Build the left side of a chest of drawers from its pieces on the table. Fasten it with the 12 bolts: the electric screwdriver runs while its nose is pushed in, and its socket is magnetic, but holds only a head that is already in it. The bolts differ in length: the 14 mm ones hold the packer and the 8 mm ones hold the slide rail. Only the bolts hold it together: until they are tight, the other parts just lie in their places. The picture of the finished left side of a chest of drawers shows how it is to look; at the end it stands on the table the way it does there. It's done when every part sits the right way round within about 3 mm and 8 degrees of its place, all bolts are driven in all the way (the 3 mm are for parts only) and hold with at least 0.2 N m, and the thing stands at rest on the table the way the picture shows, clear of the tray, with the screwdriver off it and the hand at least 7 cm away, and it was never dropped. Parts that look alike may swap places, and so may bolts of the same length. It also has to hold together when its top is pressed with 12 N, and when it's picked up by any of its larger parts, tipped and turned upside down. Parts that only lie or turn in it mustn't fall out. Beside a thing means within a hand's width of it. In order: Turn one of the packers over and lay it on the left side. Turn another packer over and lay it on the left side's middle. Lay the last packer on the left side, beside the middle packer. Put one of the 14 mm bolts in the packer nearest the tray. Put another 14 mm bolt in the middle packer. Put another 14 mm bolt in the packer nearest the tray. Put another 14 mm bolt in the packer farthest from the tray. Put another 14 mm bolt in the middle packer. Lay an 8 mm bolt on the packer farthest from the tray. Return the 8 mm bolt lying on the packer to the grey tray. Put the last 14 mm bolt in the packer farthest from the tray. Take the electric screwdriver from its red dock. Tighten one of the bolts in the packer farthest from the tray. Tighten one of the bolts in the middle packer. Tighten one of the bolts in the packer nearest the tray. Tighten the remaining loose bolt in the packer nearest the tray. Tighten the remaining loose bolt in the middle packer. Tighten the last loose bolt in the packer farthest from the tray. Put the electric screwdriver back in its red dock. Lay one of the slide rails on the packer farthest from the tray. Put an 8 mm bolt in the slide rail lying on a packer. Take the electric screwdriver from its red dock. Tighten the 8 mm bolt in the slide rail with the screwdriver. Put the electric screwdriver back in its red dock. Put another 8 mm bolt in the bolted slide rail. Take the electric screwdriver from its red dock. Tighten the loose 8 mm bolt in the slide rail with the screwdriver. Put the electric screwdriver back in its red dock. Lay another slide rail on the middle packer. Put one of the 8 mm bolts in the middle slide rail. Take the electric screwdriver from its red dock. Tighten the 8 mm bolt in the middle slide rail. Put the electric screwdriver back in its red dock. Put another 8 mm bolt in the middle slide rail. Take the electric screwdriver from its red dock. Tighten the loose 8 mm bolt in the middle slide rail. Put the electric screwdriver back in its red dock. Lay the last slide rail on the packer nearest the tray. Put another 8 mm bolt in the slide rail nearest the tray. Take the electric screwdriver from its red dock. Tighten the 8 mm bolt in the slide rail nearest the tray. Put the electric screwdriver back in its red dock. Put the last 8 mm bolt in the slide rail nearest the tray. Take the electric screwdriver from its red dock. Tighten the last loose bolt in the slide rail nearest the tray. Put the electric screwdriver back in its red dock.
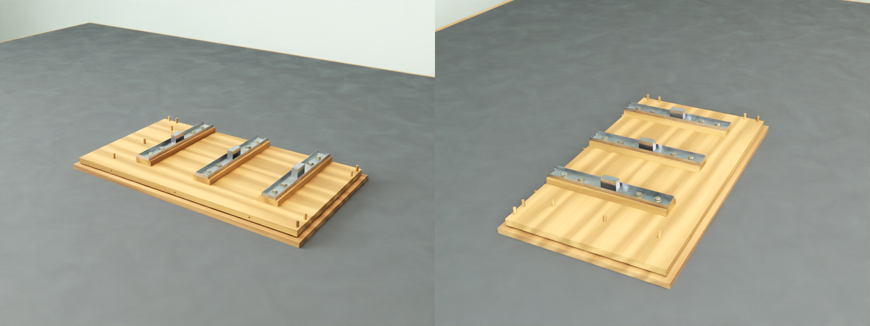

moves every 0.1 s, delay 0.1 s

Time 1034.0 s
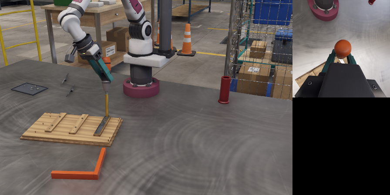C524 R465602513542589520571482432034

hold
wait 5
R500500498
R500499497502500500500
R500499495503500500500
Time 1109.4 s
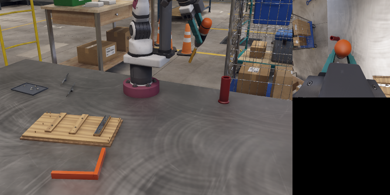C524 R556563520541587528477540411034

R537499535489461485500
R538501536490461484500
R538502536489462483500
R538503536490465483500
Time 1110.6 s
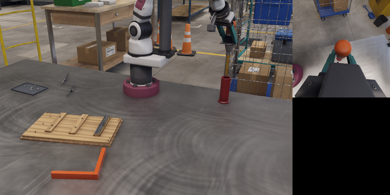C524 R585576548542579545573500432034

hold
R500500500
hold
hold
hold
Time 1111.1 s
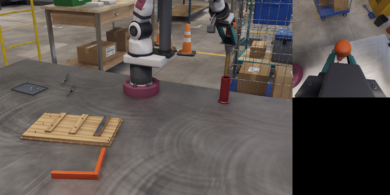C524 R585576548542579545573500432034

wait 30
R500500500
R501501500
R501503500
R500505500
R499507500
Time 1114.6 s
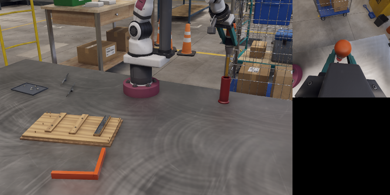C524 R585578548542579545573500432034

R500510500
R500515501
R500521501
R500525500
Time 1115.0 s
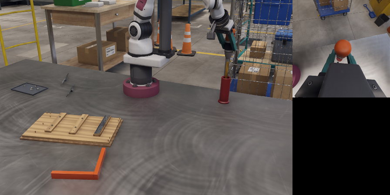C524 R586585548542579545573500432034

R500528500
R500529500
R501527499499500501500
R500523499
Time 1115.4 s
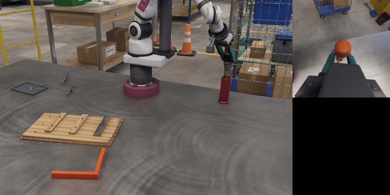C524 R586598548541579545573500432034

R500518499
R500513500
R499509500
R499505500
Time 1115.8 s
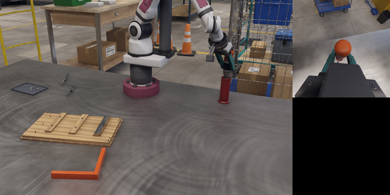C524 R586604548542579545573500432034

R499503499
R499502499
R499501499499500500500
R500501499
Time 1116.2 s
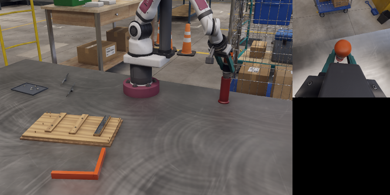C524 R586605549542579545573500432034

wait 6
R500500499499500500516
hold
hold
hold
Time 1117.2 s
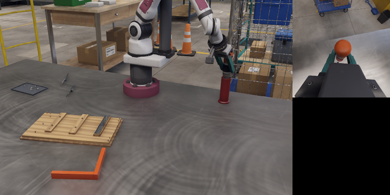C524 R586605549541579545573500432034

hold
hold
hold
R500500500
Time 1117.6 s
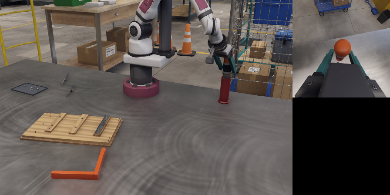C524 R586605548541579544573500432050

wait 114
R499499499
R497496499
R495492497
R493487494
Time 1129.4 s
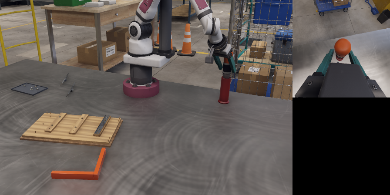C524 R585604548542579544573500432050

R492482490
R490478488
R488475486
R486472484
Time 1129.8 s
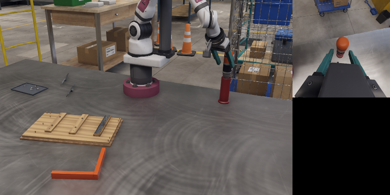C524 R581595543542579544573499432050

R484468485501501501500
R483465490502504503500
R477470494503507506460
R464482493503509508500
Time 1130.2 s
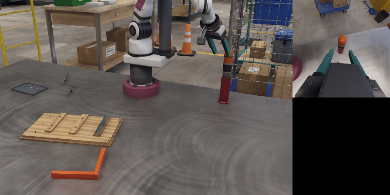C524 R574581538542580543570502429050

R453495491504512509500
R449503490505513510500
R448508490505514511500
R447511490505515512500
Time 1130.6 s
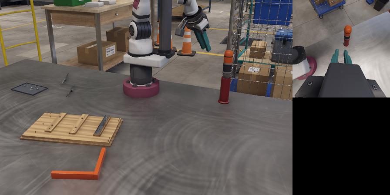C524 R551580533539583540552516416010

R446512490505516512500
R447512490505517512500
R448512490505518513500
R447512489504518513500
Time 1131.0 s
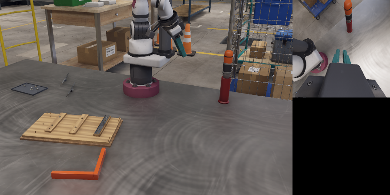C524 R528585529536586537525529408010

R446513489504519513500
R446512489504520513500
R447512491504521514500
R446512496504521514500
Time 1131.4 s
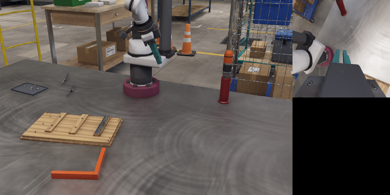C524 R506589524532589532491536407010

R446513500504522513500
R446514502504523512500
R446515505504523512500
R449515508503523513500
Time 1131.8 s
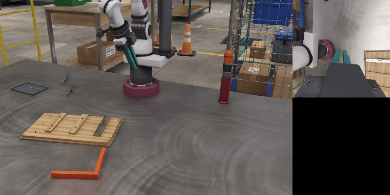C524 R485594525529592528459538417010

R451515510503523513500
R451514514503524512500
R450513518502524511500
R451511521502524511500
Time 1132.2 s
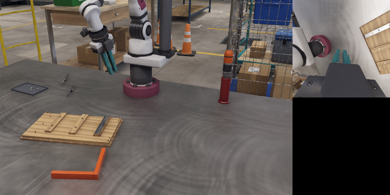C524 R461601531522595521424531443010

R452509523502524511500
R454508525502524510500
R455508527502524510500
R454509528501524509500
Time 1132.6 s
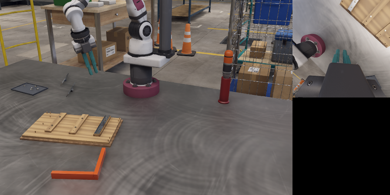C524 R442605542517597516405521475010

R454509528501524509500
R455510528501524508500
R455510528500523508500
R455510530500522507500
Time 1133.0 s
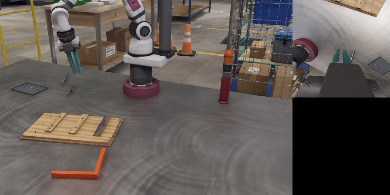C524 R424608552513599511401512506010

R456509530500522507500
R457509529500522507500
R458510528500521506500
R457512527499520505500
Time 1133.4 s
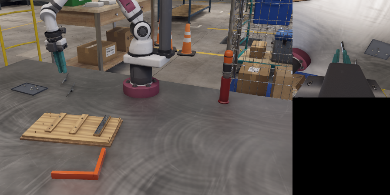C524 R404613566508600506409505541010

R456513528499519505500
R456514529499519505500
R456517528499518505500
R456522526499516504500
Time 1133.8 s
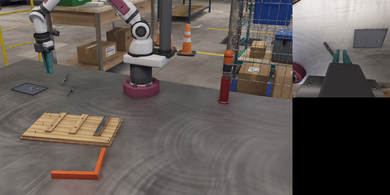C524 R387618577504600502422502562010

R462528521499514504500
R474533514499511504500
R485533508499508503500
R494525503
